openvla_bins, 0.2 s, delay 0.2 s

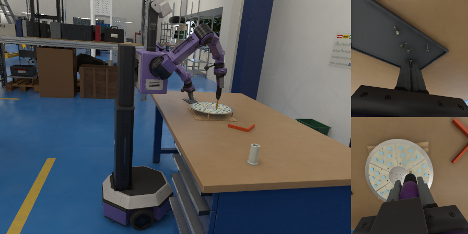R 306 -215 1789, 12 93 34, 25 30 -92, 36. L 139 -164 2282, 25 80 55, -67 -27 70, 6. Base. Camera 523, 8 -95 -29

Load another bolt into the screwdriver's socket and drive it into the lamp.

128 131 130 128 128 128 0 128 128 128 128 128 128 0 128 128 128
